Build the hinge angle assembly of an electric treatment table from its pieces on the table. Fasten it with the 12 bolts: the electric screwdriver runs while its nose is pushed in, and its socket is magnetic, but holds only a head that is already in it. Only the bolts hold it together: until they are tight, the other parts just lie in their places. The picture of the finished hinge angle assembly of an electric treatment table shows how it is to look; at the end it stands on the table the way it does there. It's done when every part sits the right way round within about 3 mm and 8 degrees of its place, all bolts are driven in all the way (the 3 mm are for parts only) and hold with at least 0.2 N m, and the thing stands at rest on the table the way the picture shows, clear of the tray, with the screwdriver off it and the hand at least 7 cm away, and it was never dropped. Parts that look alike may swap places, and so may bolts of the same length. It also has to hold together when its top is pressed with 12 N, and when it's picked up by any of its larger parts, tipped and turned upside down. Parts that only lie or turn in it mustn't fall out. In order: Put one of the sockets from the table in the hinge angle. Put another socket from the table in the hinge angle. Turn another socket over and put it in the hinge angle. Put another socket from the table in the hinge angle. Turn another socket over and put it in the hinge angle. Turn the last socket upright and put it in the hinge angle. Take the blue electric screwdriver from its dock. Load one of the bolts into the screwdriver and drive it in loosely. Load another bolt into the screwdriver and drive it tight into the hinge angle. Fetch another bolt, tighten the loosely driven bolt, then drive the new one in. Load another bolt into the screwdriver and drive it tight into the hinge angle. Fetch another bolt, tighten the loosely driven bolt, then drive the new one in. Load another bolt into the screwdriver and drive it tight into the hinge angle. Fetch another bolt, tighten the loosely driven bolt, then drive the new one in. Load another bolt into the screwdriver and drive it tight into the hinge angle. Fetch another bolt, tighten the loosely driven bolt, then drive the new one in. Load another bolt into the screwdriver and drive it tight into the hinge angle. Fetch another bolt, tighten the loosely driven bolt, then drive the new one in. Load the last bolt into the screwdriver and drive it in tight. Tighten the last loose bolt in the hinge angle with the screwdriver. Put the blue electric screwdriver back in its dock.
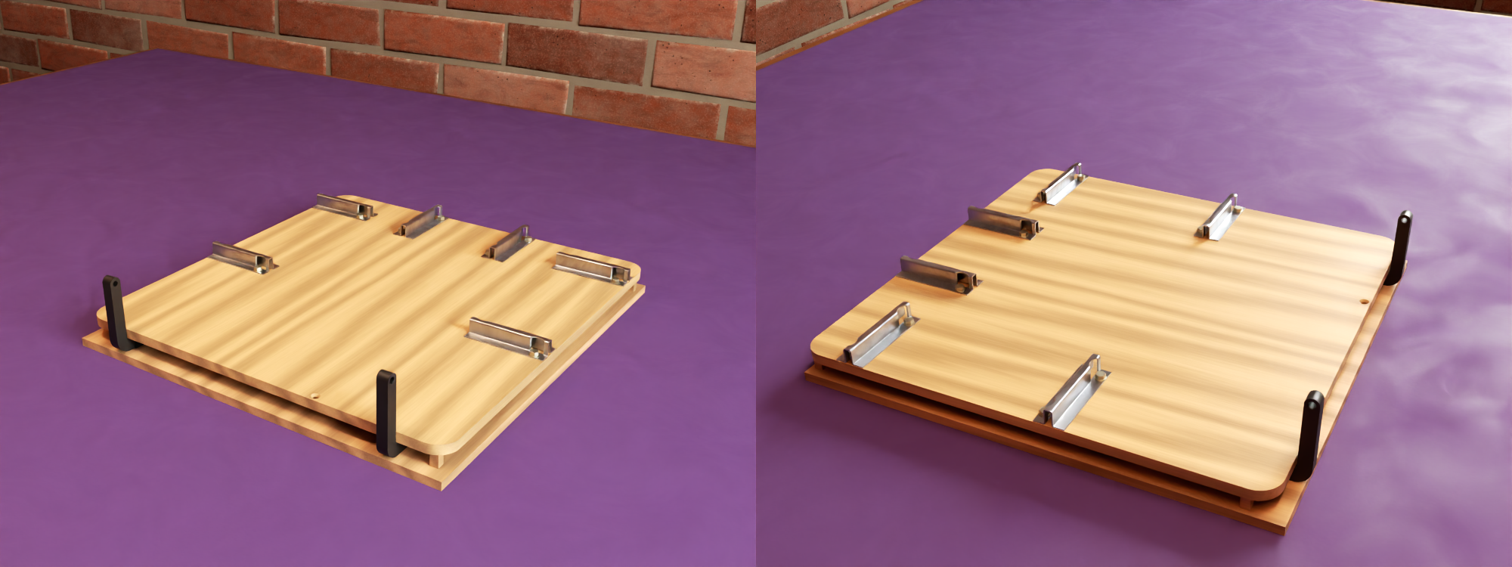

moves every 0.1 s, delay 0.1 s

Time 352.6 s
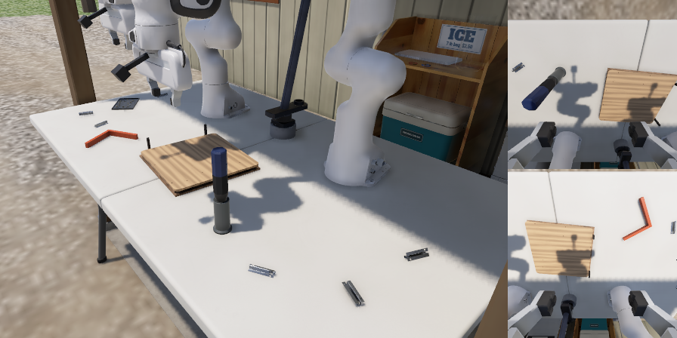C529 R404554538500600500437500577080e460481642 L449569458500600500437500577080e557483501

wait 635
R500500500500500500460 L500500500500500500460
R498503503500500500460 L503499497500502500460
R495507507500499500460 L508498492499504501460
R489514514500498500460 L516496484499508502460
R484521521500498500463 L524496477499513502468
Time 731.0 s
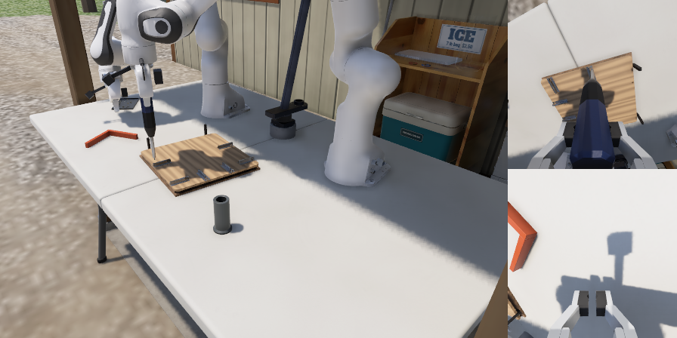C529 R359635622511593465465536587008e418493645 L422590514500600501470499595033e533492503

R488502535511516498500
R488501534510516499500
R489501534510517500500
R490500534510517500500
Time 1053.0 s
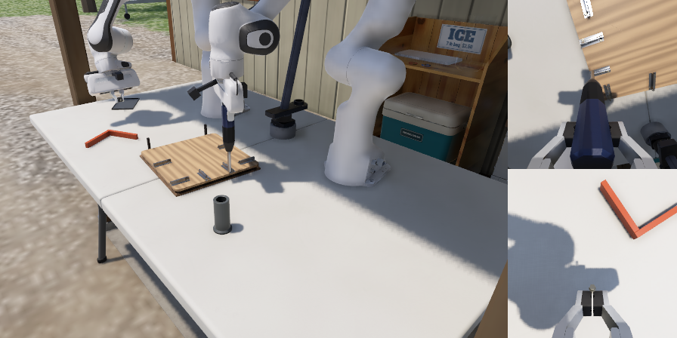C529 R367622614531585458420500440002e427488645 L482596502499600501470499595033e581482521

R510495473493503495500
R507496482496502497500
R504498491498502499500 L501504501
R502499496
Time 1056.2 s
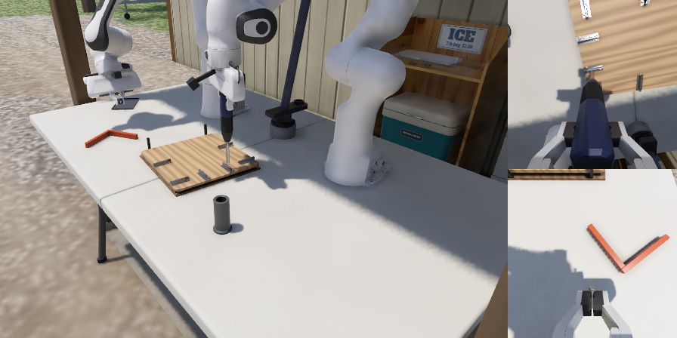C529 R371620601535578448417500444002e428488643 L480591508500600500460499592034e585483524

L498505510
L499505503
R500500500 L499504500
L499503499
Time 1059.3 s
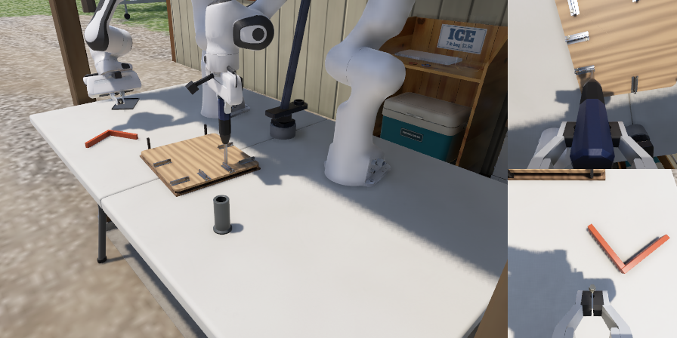C529 R371620601535578448417500444002e428488643 L479595513499600501460499592034e581482523

L501503500
L501505500
L502505500
L501504500
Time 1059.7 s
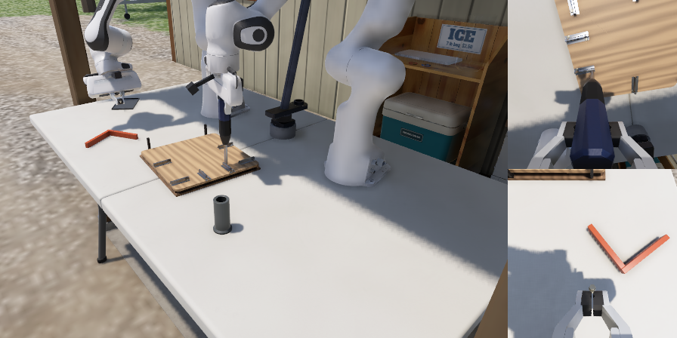C529 R371620601535578448417500444002e428488643 L479595513499600501460499592034e580482522

L501504500
hold
L501503500
L501503500
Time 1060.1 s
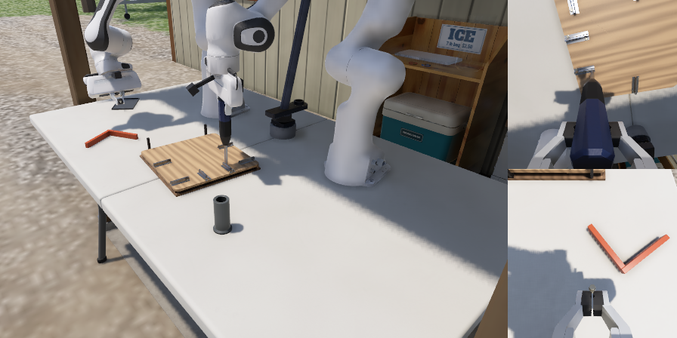C529 R371620601535578448417500444002e428488643 L479596513499600501460499592033e580482522

L501504500
hold
L501504500
hold
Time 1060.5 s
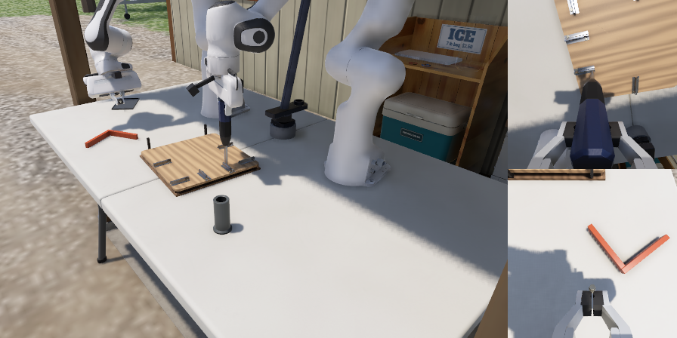C529 R371620601535578448417500444002e428488643 L479596513499600501460499592033e580482522

L500504500
hold
L501504500
L501504500
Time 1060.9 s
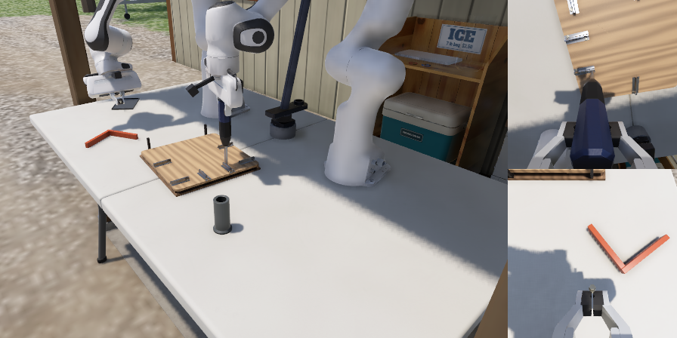C529 R371620601535578448417500444002e428488643 L479597513499600501460499592033e579482522

hold
hold
hold
hold
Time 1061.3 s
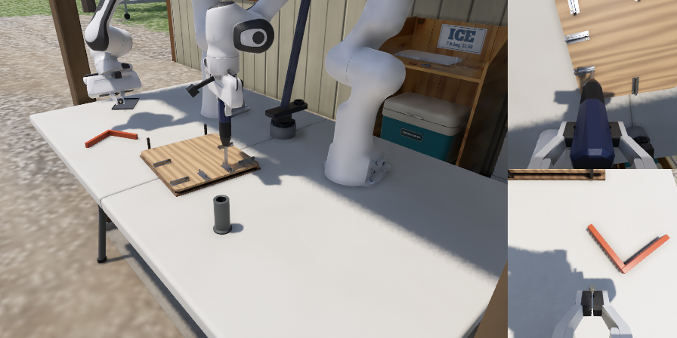C529 R371620601535578448417500444002e428488643 L479597513499600501460499592033e579482522

hold
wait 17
R501500499 L501503500500499500500
R503499494499501499500 L500500500500496500500
R505497487497502498500 L499495499500493500500
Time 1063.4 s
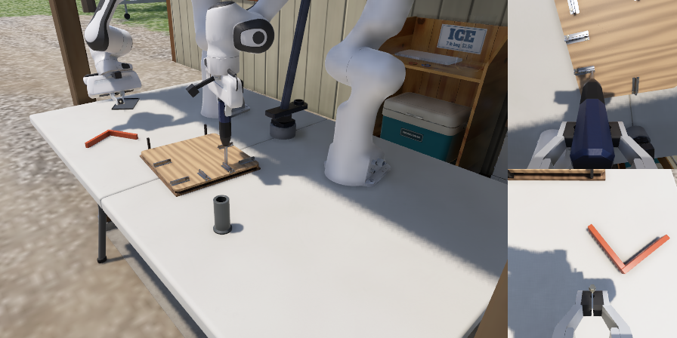C529 R372620601535578448417500444002e428488643 L479597513499600501459499591033e579482522

R509495475495503496500 L499484499500493500500e510503509
R513493465492504495500 L498473500500495500500
R517491457490505494500 L490463504
R518490453489505494500 L481463507501501500500
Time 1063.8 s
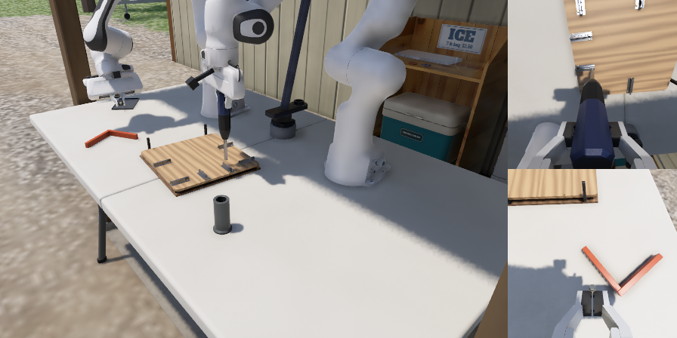C529 R376618589536571440414500449002e428488641 L478589513500600501451499587033e583483525

R518489451488505493500 L469464511502503501500
R518489450488506493500 L461466513503504501500
R518488451488506494500 L456468514503504501500
R518488451488506494500 L454469513503504501500
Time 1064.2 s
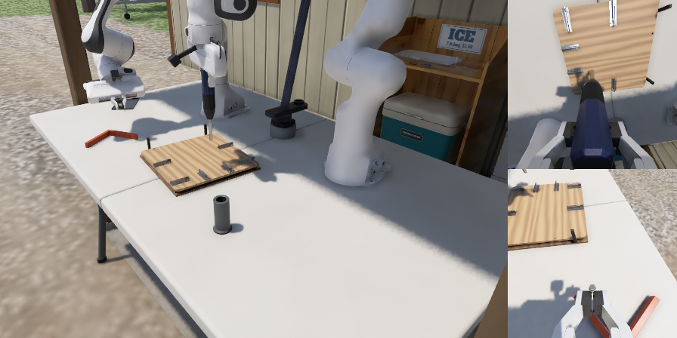C529 R383613569537557426410501456002e428488638 L465575518499600503455497589033e580483523

R517488451487506495500 L453471512503504501500
R517489451487506495500 L452474510503504501500
R516489453487506495500 L451477509503504501500
R515489455488505495500 L451478508502504501500
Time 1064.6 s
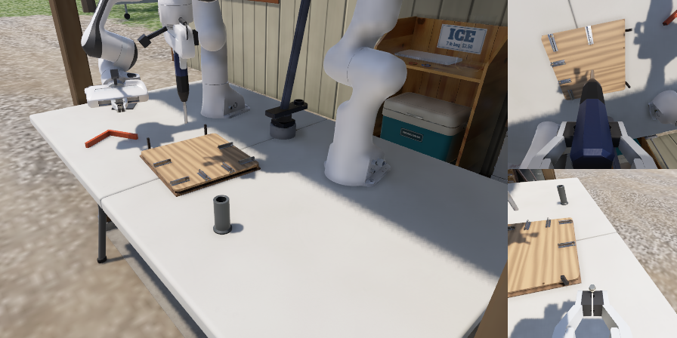C529 R390608549533541415407500463002e426489634 L446564523499600507461493592033e565482515

R514490462490504496500 L451479508501503501500
R511492469492504497500 L450479508500503501500
R507495478494503498500 L449480507499503500500
R505497486496502499500 L448481507499503500500
